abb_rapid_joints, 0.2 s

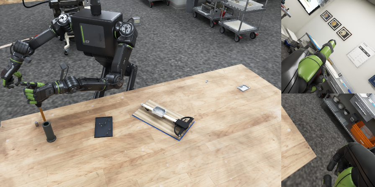R joints 56 40 -42 106 33 -104 60, 542 -260 172, 0 0 -100, 91 -42 0, 1, tips 18 35 106, 18 59 108, 6 43 74, -10 40 66, -21 39 60. L joints 47 1 -23 75 46 -19 63, 691 -37 322, 33 -94 11, -93 -35 -15, 0, tips 67 -94 80, 21 -35 70, 5 -30 62, -11 -28 61, -29 -43 74. Torso joints 362. Base. Camera 1252 700 907, -75 -25 -62, -32 95 1
T_ROB_R: MoveAbsJ [56.3,40.4,-41.7,106.1,33.3,-104.3,60.4], vmax, fine, tool0;
T_ROB_R: g_MoveTo 1.0;
T_ROB_R: Set_thumb [17.7,35.2,105.9];
T_ROB_R: Set_index [18.1,59.2,108.1];
T_ROB_R: Set_middle [6.2,43.3,74.1];
T_ROB_R: Set_ring [-10.0,40.0,65.9];
T_ROB_R: Set_little [-21.3,39.3,59.8];
T_ROB_L: MoveAbsJ [46.6,0.9,-23.0,74.8,46.0,-19.0,62.8], vmax, fine, tool0;
T_ROB_L: g_MoveTo 0.0;
T_ROB_L: Set_thumb [67.5,-94.5,79.7];
T_ROB_L: Set_index [21.4,-34.9,70.2];
T_ROB_L: Set_middle [4.9,-29.6,62.3];
T_ROB_L: Set_ring [-11.2,-27.5,61.1];
T_ROB_L: Set_little [-28.6,-43.0,73.8];
Set_torso [362.1];
Set_base [0.0,0.0,0.0];

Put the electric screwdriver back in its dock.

T_ROB_R: g_MoveTo 0.7;
T_ROB_R: Set_thumb [17.6,35.3,105.9];
T_ROB_R: Set_index [18.1,58.9,108.1];
T_ROB_R: Set_middle [6.1,43.5,73.8];
T_ROB_R: Set_ring [-10.0,39.9,65.5];
T_ROB_R: Set_little [-20.7,39.0,59.0];
T_ROB_L: MoveAbsJ [45.7,1.5,-23.9,74.0,47.1,-17.0,61.9], vmax, fine, tool0;
T_ROB_L: Set_thumb [64.6,-95.9,80.0];
T_ROB_L: Set_index [21.4,-35.2,66.5];
T_ROB_L: Set_middle [5.0,-32.3,58.7];
T_ROB_L: Set_ring [-11.4,-29.7,56.6];
T_ROB_L: Set_little [-28.7,-43.1,72.6];
